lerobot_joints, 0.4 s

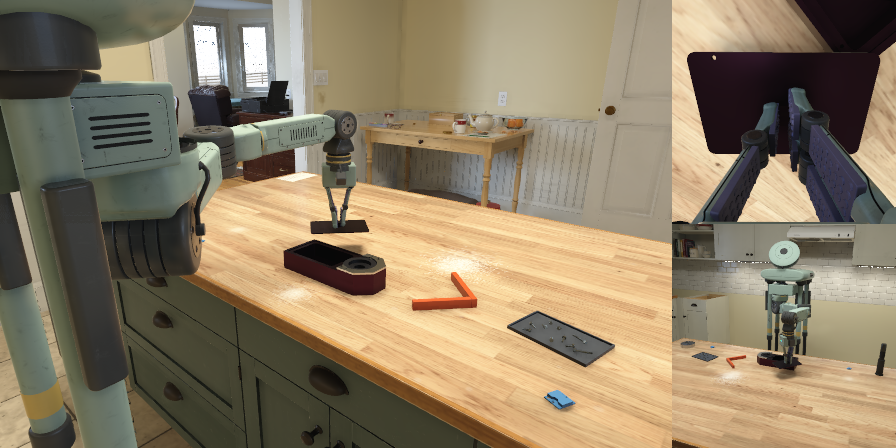R joints -51 95 90 57 86 93 127, 840 253 848, 0 0 -100, -73 68 0, 7. Torso joints 619. Base. Camera -4 -523 1222, 69 65 -32, 68 -73 -1
{"j1.pos": -51.0, "j2.pos": 95.4, "j3.pos": 89.8, "j4.pos": 56.9, "j5.pos": 85.6, "j6.pos": 93.3, "j7.pos": 126.9, "grip.pos": 6, "t1.pos": 618.9, "forward.pos": 0.0, "left.pos": 0.0, "turn_left.pos": 0.0}

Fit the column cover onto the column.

{"j1.pos": -51.0, "j2.pos": 95.5, "j3.pos": 89.7, "j4.pos": 56.9, "j5.pos": 85.6, "j6.pos": 93.3, "j7.pos": 127.0, "grip.pos": 0, "t1.pos": 618.9, "forward.pos": 0.0, "left.pos": -7.9, "turn_left.pos": 0.0}
